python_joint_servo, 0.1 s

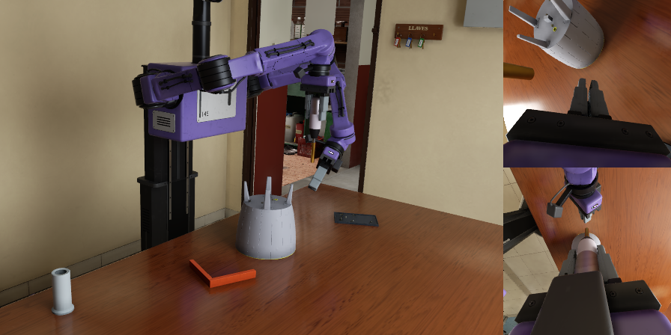R joints 104 7 98 73 54 130 110, 500 36 382, 0 0 -100, 100 2 0, 35. L joints 114 30 37 97 4 -39 38, 500 56 156, -6 -68 -73, -49 66 -57, 8. Torso joints 776. Base. Camera 1288 -1297 619, -59 77 -26, 79 62 4
right.servo_j([1.821, 0.127, 1.713, 1.274, 0.938, 2.272, 1.917])
right.gripper.move(0.035)
left.servo_j([1.988, 0.525, 0.647, 1.685, 0.062, -0.683, 0.666])
left.gripper.move(0.008)
torso.move(0.776)
base.move(0.000, 0.000, 0.000)

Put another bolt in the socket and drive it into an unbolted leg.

right.servo_j([1.816, 0.130, 1.715, 1.279, 0.938, 2.269, 1.920])
right.gripper.move(0.026)
left.servo_j([1.992, 0.557, 0.634, 1.700, -0.049, -0.662, 0.507])
left.gripper.move(0.009)
